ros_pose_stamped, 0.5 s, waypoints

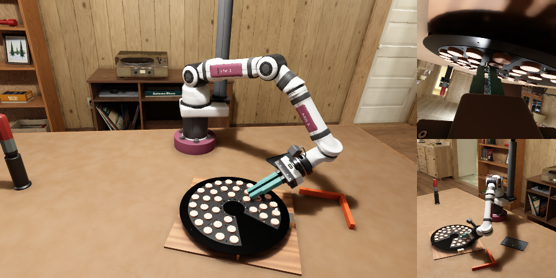R 385 122 48, 4 -85 -53, 97 15 -18, 6. Camera 951 -117 520, -88 16 -46, 16 99 4
pose: {position: {x: 0.3854, y: 0.1219, z: 0.0485}, orientation: {x: 0.535, y: 0.692, z: -0.370, w: 0.314}}
gripper: {position: 0.0061}

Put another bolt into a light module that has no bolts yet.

pose: {position: {x: 0.3851, y: 0.1226, z: 0.0458}, orientation: {x: 0.535, y: 0.692, z: -0.370, w: 0.314}}
gripper: {position: 0.0001}
